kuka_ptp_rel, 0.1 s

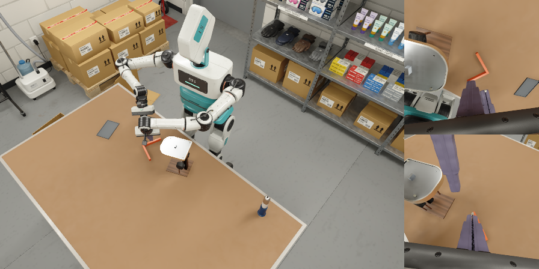R joints 64 62 -70 130 -116 63 -139, 450 -141 189, 43 38 -82, 50 -85 -14, 2. L joints 89 -1 -80 52 -77 96 -86, 488 -66 230, -27 -22 -94, 63 -78 0, 0. Torso joints 379. Base. Camera 1201 757 1615, -51 -34 -79, -55 84 0

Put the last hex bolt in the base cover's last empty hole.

R: PTP_REL {A1 0.68, A2 -2.08, A3 -0.64, A4 0.59, A5 -2.61, A6 0.65, A7 -0.35}
R: GRIP(0.0)
L: PTP_REL {A1 -0.09, A2 0.02, A3 -0.04, A4 0.06, A5 -0.05, A6 -0.08, A7 0.01}
SET_torso({t1 1.0})
